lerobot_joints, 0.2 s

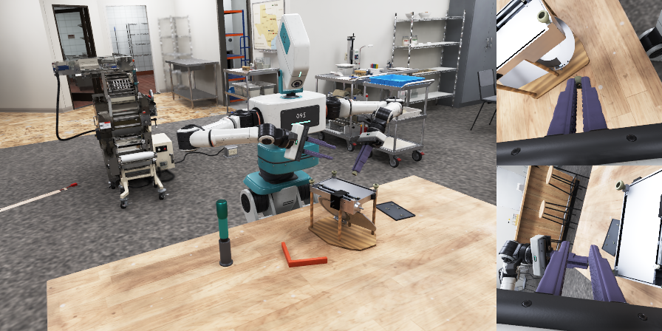R joints 93 69 -87 122 -47 34 36, 437 -67 309, 24 90 -37, 10 -40 -91, 29. L joints 81 70 -78 128 -74 57 -52, 383 117 186, 13 -63 -76, -94 17 -30, 9. Torso joints 308. Base. Camera 1533 -942 768, -85 41 -34, 45 89 -5
{"right_j1.pos": 92.8, "right_j2.pos": 69.5, "right_j3.pos": -86.6, "right_j4.pos": 121.9, "right_j5.pos": -46.8, "right_j6.pos": 34.2, "right_j7.pos": 36.1, "right_grip.pos": 23, "left_j1.pos": 81.5, "left_j2.pos": 69.6, "left_j3.pos": -78.1, "left_j4.pos": 128.1, "left_j5.pos": -74.4, "left_j6.pos": 57.2, "left_j7.pos": -51.6, "left_grip.pos": 7, "t1.pos": 308.2, "forward.pos": 0.0, "left.pos": 0.0, "turn_left.pos": 0.0}

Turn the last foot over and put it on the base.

{"right_j1.pos": 75.3, "right_j2.pos": 67.9, "right_j3.pos": -76.0, "right_j4.pos": 119.4, "right_j5.pos": -23.8, "right_j6.pos": 29.0, "right_j7.pos": 15.1, "right_grip.pos": 23, "left_j1.pos": 75.7, "left_j2.pos": 70.7, "left_j3.pos": -73.0, "left_j4.pos": 126.6, "left_j5.pos": -66.0, "left_j6.pos": 47.0, "left_j7.pos": -79.2, "left_grip.pos": 0, "t1.pos": 308.3, "forward.pos": -0.2, "left.pos": 0.0, "turn_left.pos": 0.0}
